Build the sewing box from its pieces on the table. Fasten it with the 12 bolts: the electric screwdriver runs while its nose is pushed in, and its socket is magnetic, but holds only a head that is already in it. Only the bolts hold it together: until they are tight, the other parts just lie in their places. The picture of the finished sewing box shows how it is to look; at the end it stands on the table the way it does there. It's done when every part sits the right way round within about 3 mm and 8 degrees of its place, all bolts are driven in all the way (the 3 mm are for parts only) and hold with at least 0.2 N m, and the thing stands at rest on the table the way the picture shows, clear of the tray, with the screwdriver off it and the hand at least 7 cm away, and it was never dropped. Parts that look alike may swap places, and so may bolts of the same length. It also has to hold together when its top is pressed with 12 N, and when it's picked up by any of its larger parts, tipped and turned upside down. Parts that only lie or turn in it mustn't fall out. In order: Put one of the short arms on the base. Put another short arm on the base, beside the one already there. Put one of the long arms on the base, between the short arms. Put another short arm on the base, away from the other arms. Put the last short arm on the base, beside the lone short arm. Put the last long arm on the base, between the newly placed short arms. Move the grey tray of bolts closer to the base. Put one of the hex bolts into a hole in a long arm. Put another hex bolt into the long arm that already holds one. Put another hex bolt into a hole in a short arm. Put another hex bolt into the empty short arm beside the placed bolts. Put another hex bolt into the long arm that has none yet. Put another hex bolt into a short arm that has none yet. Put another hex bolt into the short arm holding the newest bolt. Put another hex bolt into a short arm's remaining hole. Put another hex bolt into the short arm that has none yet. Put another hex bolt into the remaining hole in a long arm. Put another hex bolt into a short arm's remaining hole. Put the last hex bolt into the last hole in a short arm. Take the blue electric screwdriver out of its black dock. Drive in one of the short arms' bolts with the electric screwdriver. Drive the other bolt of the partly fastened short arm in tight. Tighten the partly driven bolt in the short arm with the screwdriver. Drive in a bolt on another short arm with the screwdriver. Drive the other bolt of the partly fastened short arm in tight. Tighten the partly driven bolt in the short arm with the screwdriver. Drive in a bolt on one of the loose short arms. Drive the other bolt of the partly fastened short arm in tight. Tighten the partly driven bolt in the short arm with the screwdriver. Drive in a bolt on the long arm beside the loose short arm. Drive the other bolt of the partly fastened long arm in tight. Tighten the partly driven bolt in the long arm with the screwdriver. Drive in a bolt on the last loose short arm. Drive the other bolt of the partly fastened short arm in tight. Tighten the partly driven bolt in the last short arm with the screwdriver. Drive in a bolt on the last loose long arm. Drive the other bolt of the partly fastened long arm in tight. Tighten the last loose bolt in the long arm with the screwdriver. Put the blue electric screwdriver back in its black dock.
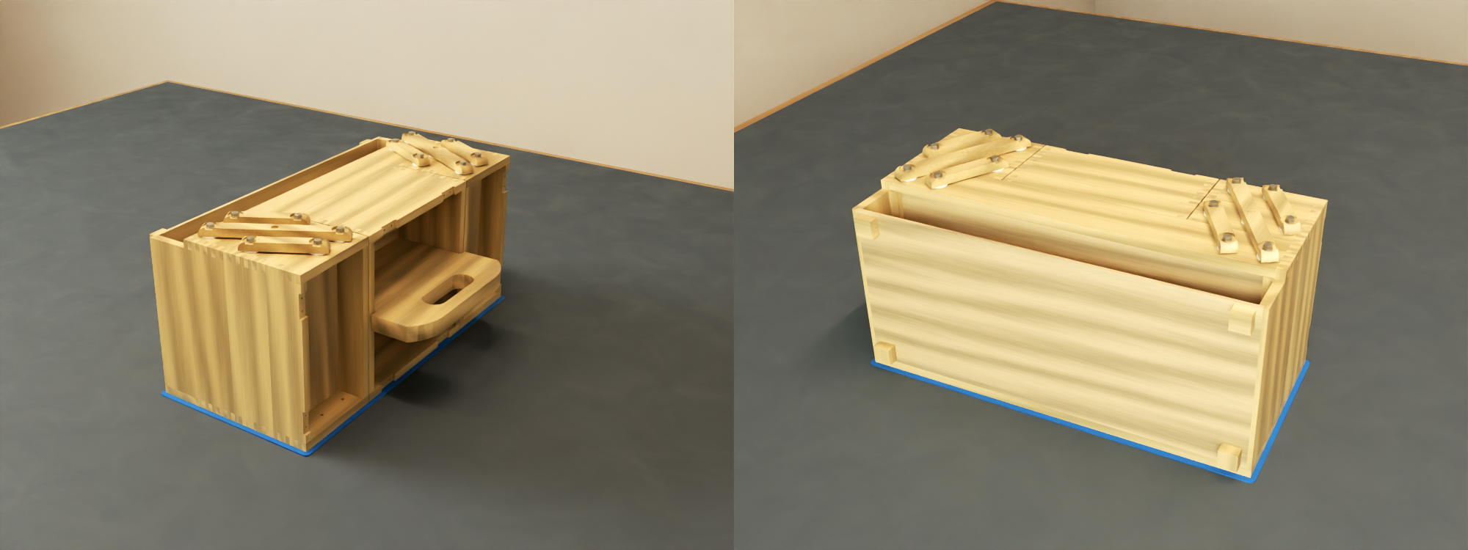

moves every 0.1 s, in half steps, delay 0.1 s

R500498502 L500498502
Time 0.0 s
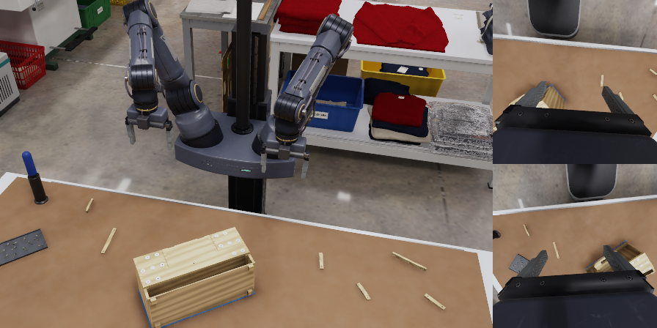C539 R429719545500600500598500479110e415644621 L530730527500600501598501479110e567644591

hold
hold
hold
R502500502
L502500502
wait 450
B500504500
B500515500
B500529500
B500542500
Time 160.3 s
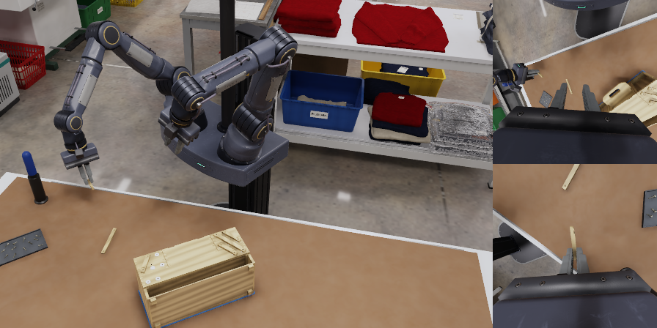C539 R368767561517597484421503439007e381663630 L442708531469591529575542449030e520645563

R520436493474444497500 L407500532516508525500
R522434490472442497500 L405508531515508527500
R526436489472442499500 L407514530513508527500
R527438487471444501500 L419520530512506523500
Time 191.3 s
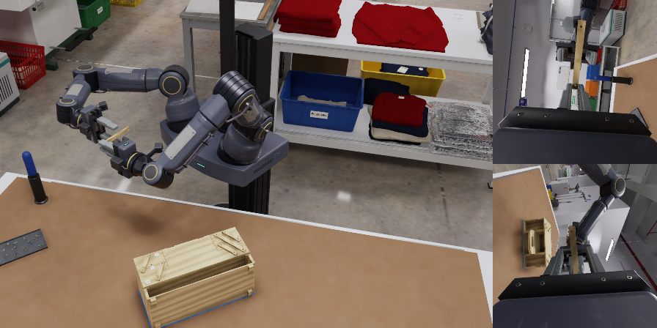C539 R403712549582500443500400499044e348723660 L393713538419499559500600502011e493663534

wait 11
R502498502 L504498499
R499498504 L507498497
R492498509 L512498490
R483498515 L522500482498500500500
R473500526504500503500 L529502473490500500500
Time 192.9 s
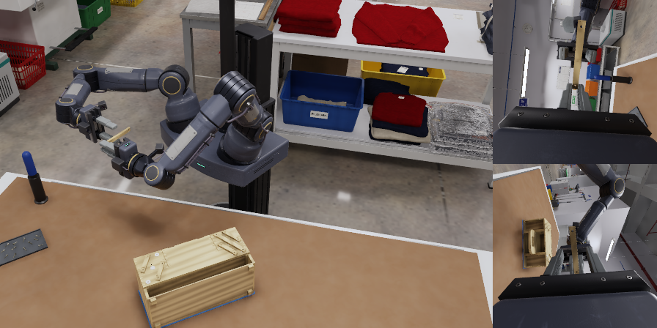C539 R401712551582500443500400499044e348723662 L395713535419499558500600502011e494663534

R464502540507500507500e501484537 L537504466479500502500
R459504556516500515500 L540506460465502504500e513492506
R461508566526502523500 L536510458453504504500
R464510575533502530500 L532512457444508504500
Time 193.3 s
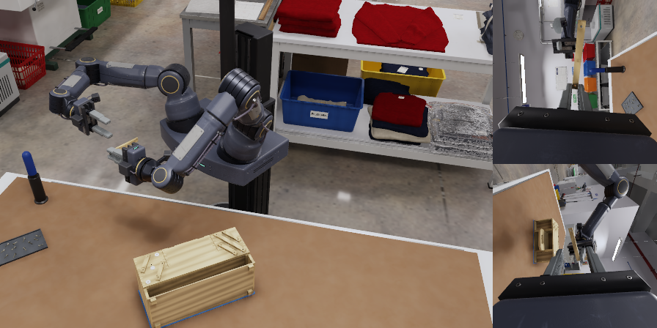C539 R392714562581515443510401487044e350715672 L402715527420511558498598478011e498662535

R465508583538502535500 L531510455438510503500
R463514589542504538500 L531518453436514503500
R463514591543506540500 L533518455436516503500
R461514590541506540500 L535518455438520503500
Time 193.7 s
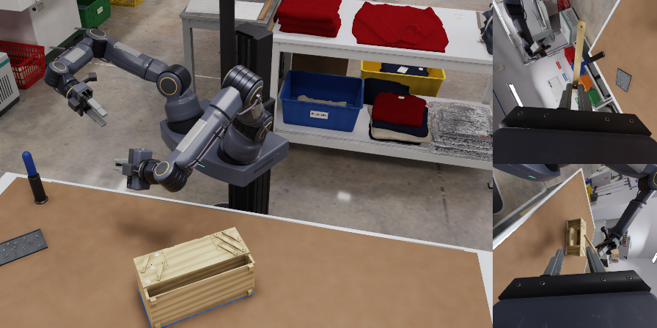C539 R384716580570552451534415459044e359690685 L409718517424535555490578438011e499660537

R459512590541506540500e561412533 L535520455440522503500
R457512590541508542500 L533522455443526502500
R457512592539510542500 L533520455443528500500
R459512592537510541500 L532520457443530498500
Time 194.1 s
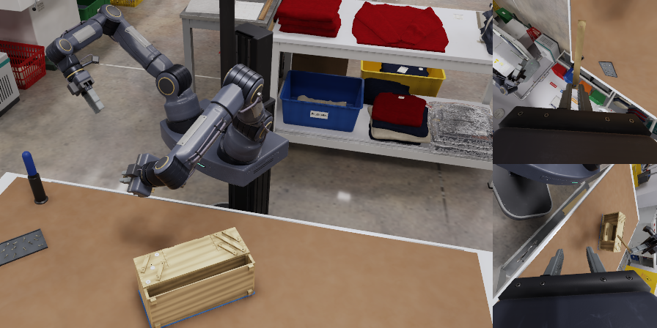C539 R375719599547581466551443435044e374672692 L415723507433556549475545414011e499659537

R456512594539510544500e581430513 L533524455443534498500
R457512590537512543500 L532526457448536497500
R458510588535512543500e581444503 L532526457450538495500
R465506579530510538500 L532526457452540493500
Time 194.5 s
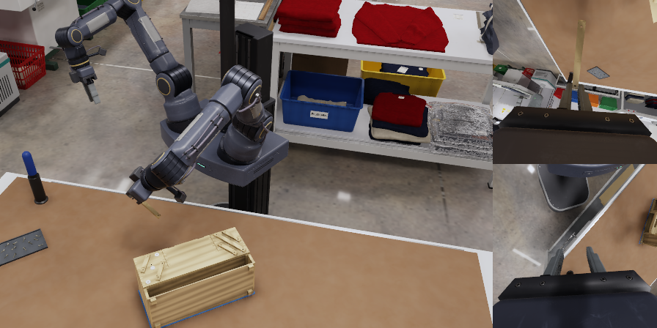C539 R366722618517598488556480420044e392658694 L422728498446575539452511413011e497660536

R470504562523508531500 L534528457453544491500
R478502541514506521500 L534530457455546490500
R488500522508502512500 L534532459457546488500
R496500511 L535534462460548487500
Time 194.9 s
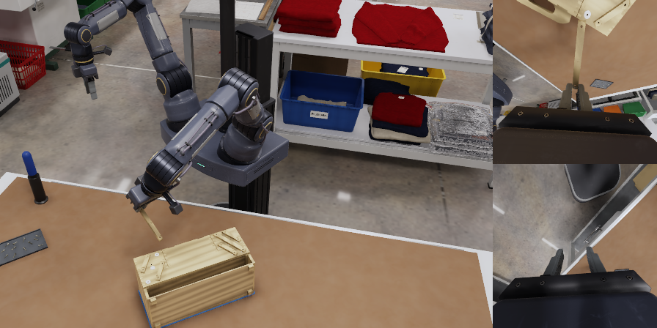C539 R361722627501600500554499416044e399655696 L429735488463589527425489434011e495662535

L533534463464548485500
L533536463466552484500
L531538465467552482500
L528542469469552480500
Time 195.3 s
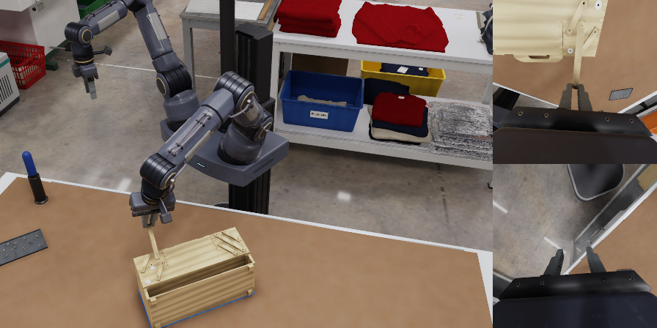C539 R361722627500600500555500416044e399655696 L436743480481597513406486470011e492664533

L523542472473550479500e470510499
L519542475479544480500
L514538480485534483500
L510534488490522490500
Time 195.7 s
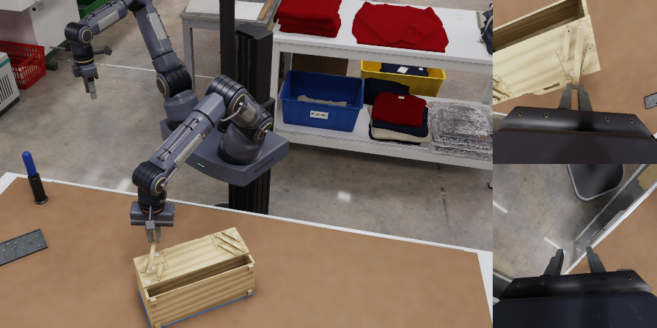C539 R361722627500600500555500416044e399655696 L439752475497600501400497503011e486666533

L507528495493512495500
L504520501
L502510502
hold
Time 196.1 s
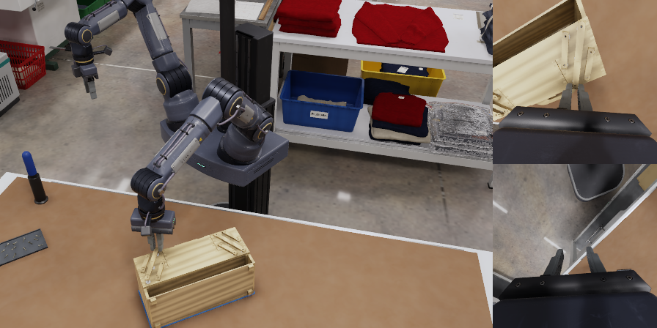C539 R361722627500600500555500416044e399655696 L440757474500600498400500509011e485667532

L502500500
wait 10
L500500502
L500504502
L500508500
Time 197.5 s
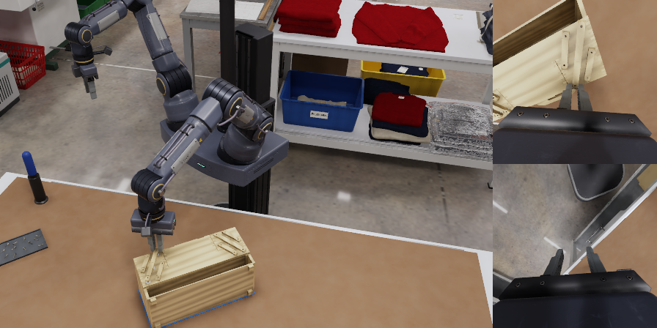C539 R361722627500600500555500416044e399655696 L440758474500600498400500509011e485668532

L502512500
L502510500500502500500
L504508501
L502504500
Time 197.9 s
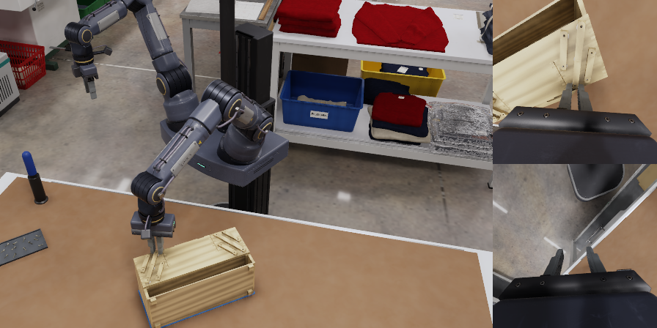C539 R361722627500600500555500416044e399655696 L440760474500600498400500509011e485669531

L502502500
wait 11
L502500500500500500514
L502500500500500500505
hold
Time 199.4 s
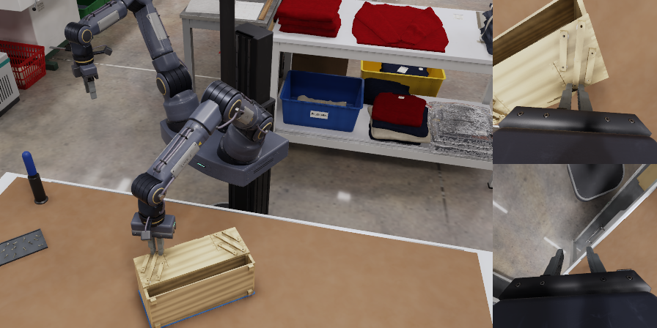C539 R361722627500600500555500416044e399655696 L440760474500600498400500510011e485669531

hold
hold
hold
hold
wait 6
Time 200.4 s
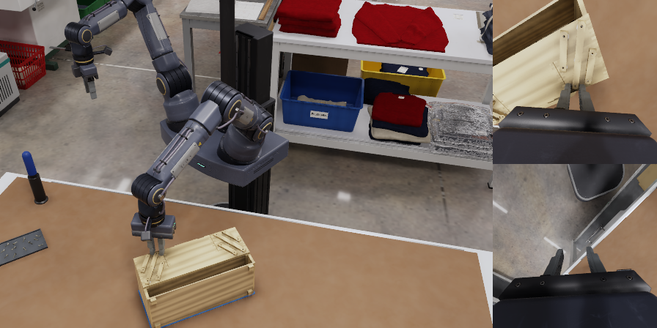C539 R361722627500600500555500416044e399655696 L440761474500600498400500510016e485669531

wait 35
L502496502
L500492502
L502482502500498500500
L504468503500494500500
L507454505500484500500
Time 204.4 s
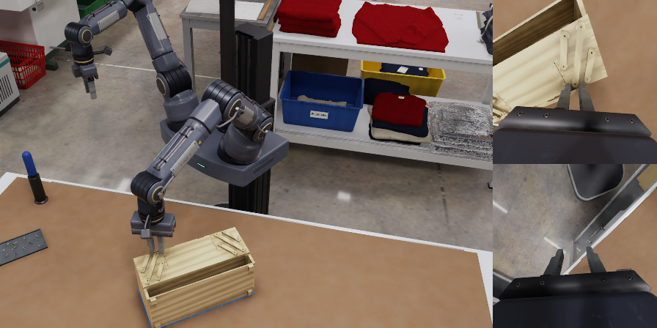C539 R361722627500600500555500416044e399655696 L440757474500600499400500508016e485668532

L511442508500470500500
L514440513500456500500
L517440517500444502500
L520444522502438502500
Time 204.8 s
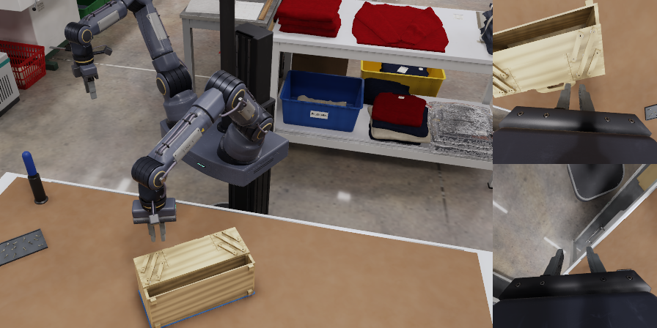C539 R361722627501600500555500416044e399655696 L443745476500600498403500477016e488662537

L526450525502436502500
L529452530502434500500
L531452532500434500500
L532454534500436500500
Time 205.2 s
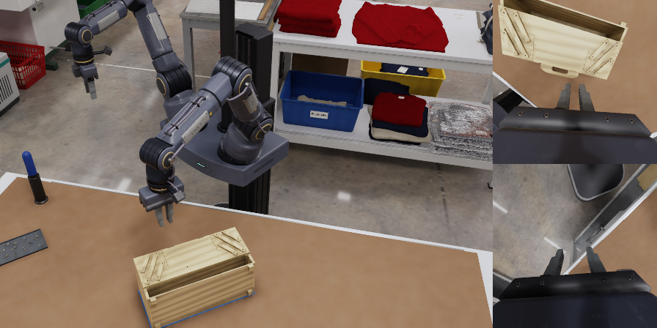C539 R361722627501600500555500416044e399655696 L448735482500600499424499435016e492655544

L538456537502434500500
L540462540502434500500
L540466540500434500500
L539468542500432500500e531474544
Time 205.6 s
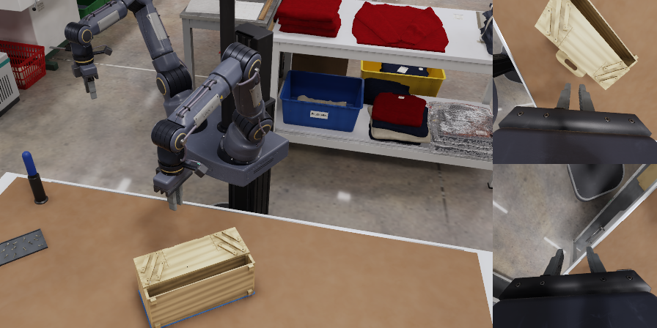C539 R361722627501600500555500416044e399655695 L456726490500600499463499407016e500648553

L541472542502434500500
L541476542502436500500
L545478543500434500500
L547480543500432500500
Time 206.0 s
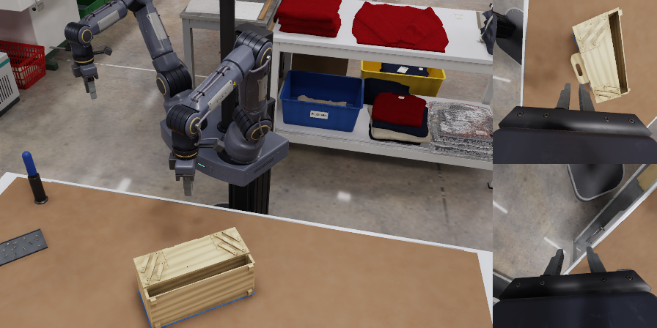C539 R361722627501600500555500416044e399655695 L463722497500600500505500400016e506645560

L545484545502434500500
L545490545502434500500
L547496545500434500500
L545502543500436500500
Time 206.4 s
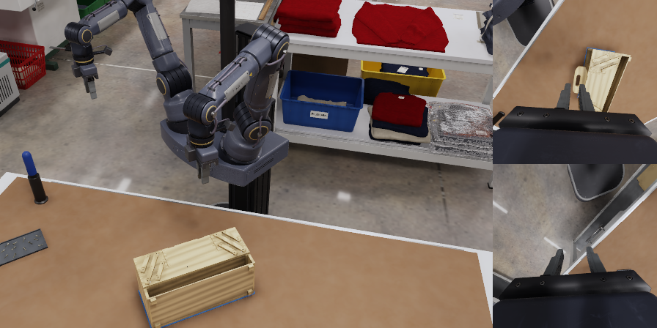C539 R361722627501600500555500416044e399655695 L474719508500600500557500418016e521643569

L543508542502436500500
L538512537502442500500
L529512532500454500500
L518510522500470500500
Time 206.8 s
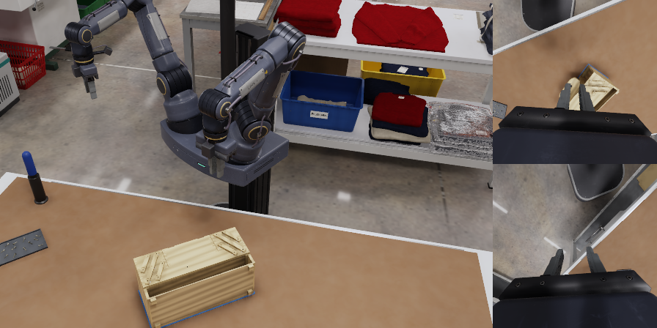C539 R361722627501600500555500416044e399655695 L482721515500600500585500448016e532644573

L510506512500484500500
L505504507
L504500503500498500500
hold
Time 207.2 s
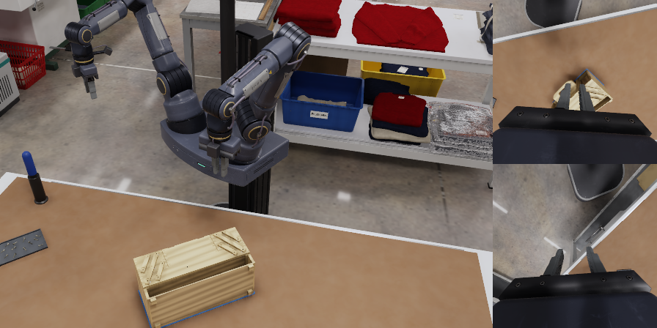C539 R361722627500600500555500416044e399655695 L483722517500600500589500454016e534645574

hold
hold
B500499502
B502495512
B505489529
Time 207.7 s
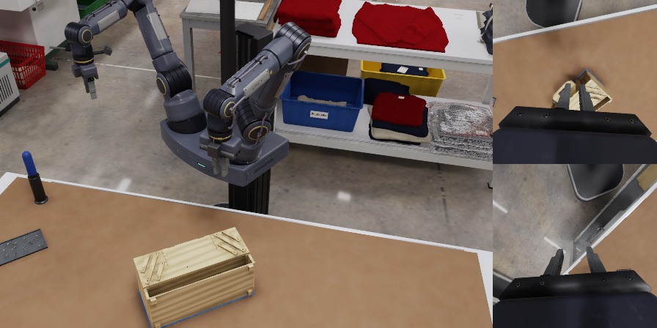C539 R361722626500600500556500417044e397655695 L484722517500600500589500455016e534645575

R500500502 B508482546
B510478556
B511477561
B510479557
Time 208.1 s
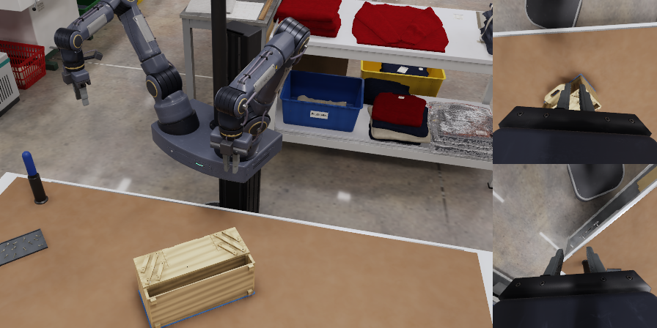C539 R354722611501600500568500426044e380655684 L493722522500600500595500470016e534645587

L502500500 B508482547
B504489528
B502495515
B501494516
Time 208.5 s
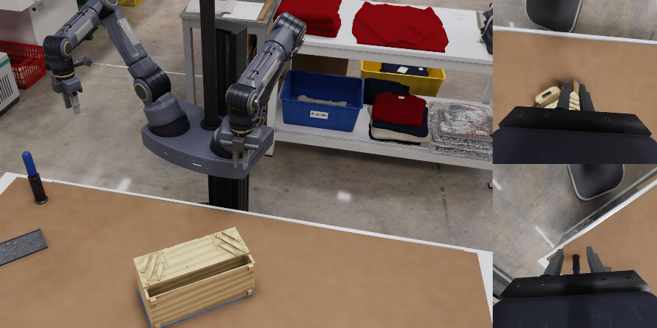C539 R352723601501600500574500433044e371655676 L498722525500600500598500479016e533645593

B502487532
B503480548
B504476557
B505475559
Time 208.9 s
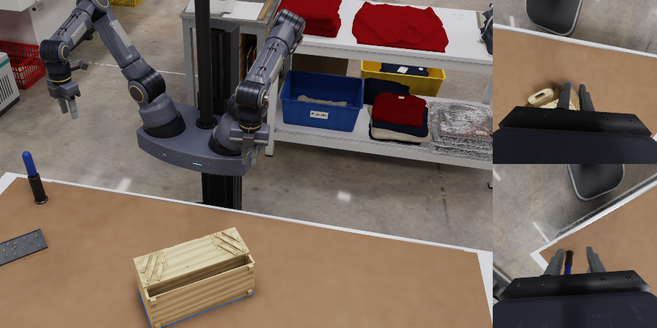C539 R351722589500600500582500443044e360655666 L506722533500600500600500492016e531645605

B504478554
B503483542
B501490526
hold
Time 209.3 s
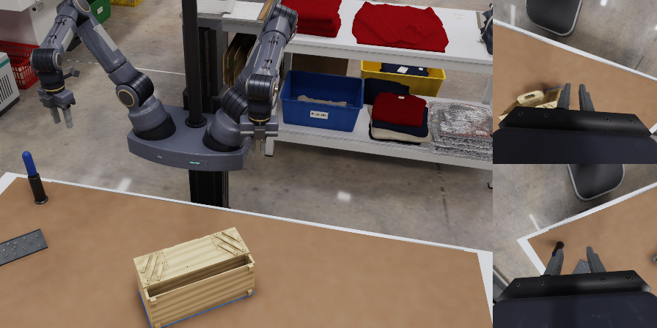C539 R351723577501600500589500454044e350655654 L511722541500600500600500504016e527645616

hold
hold
hold
hold
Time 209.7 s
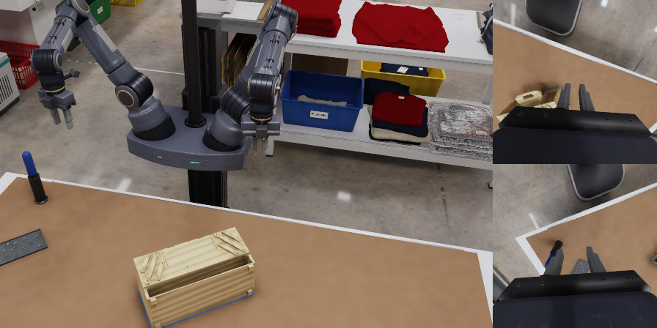C539 R351722577500600500589500454044e350655654 L512722541500600500600500504016e527645616

hold
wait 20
R498500498
R494502487500502500540
R487506469500506500540
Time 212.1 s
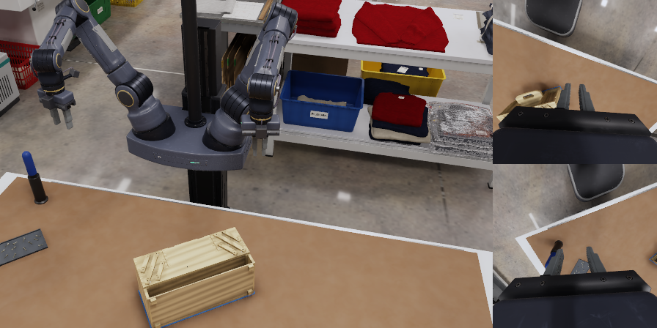C539 R351723576500600500589500454044e351654653 L512722541500600500600500504016e527645616

R478508453500508500540e493498452
R472512442498510500540
R469520435498512500540
R467530427500514502540e430558428
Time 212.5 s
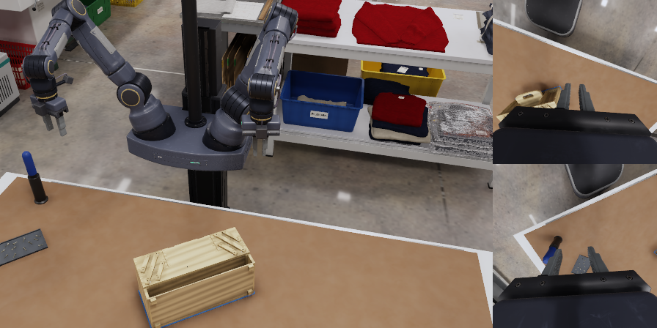C539 R346725566501600500586499448064e345657642 L512722541500600500600500504016e527645616

R464540418500514502539
R463548414500514500500
R462550416498516500500
R465552423498516502500e473560424
